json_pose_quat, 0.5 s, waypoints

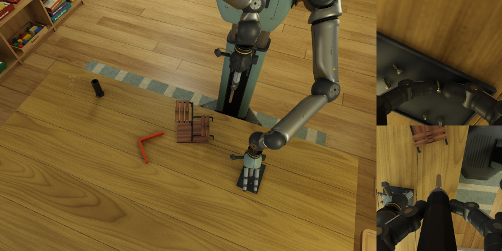R 394 37 377, 1 -3 -100, -98 -18 -1, 21, tips 0 -21 144, 23 77 145, 0 17 145, -23 78 145. L 564 206 5, 11 4 -99, -94 -30 -12, 9, tips 0 14 128, 23 -103 129, 0 -12 131, -23 -102 129. Base. Camera 1106 123 1143, -50 -20 -85, -37 93 0
{"right": {"position": [0.394, 0.037, 0.377], "rotation": [0.006, 0.769, -0.639, 0.013], "gripper": 0.021, "thumb": [0.000, -0.021, 0.144], "index": [0.023, 0.077, 0.145], "middle": [0.000, 0.017, 0.145], "ring": [-0.023, 0.078, 0.145]}, "left": {"position": [0.564, 0.206, 0.005], "rotation": [0.049, -0.807, 0.587, -0.034], "gripper": 0.009, "thumb": [0.000, 0.014, 0.128], "index": [0.023, -0.103, 0.129], "middle": [0.000, -0.012, 0.131], "ring": [-0.023, -0.102, 0.129]}, "base": [0.000, 0.000, 0.000]}

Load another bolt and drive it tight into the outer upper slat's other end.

{"right": {"position": [0.394, 0.037, 0.378], "gripper": 0.007, "thumb": [0.000, -0.001, 0.135], "middle": [0.000, -0.012, 0.130]}, "left": {"position": [0.565, 0.206, -0.001], "gripper": 0.010, "thumb": [0.000, 0.016, 0.131], "middle": [0.000, -0.012, 0.130], "ring": [-0.023, -0.103, 0.129]}}
